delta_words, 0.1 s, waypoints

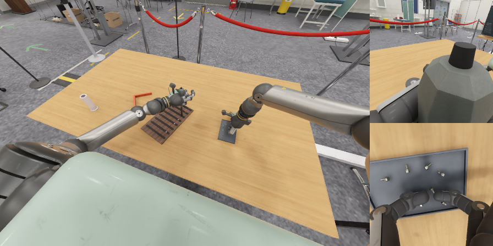R 270 630 399, -8 99 13, 37 -9 92, 5, tips 0 -12 129, 23 103 129, 0 10 130, -23 103 129. L 44 467 537, 86 1 51, 51 0 -86, 0, tips 0 -3 137, 23 33 50, 0 16 76, -23 33 49. Base. Head 20 55. Camera 636, 0 82 57, 100 0 0

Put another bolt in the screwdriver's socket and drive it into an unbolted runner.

R down 1 away 1 tipaway 0 open 1t500500500i500500500m500500500r500500500 L down 15 near 1 tipaway 0t500486494i497455471m502474443r503453470 B500499500 E499500
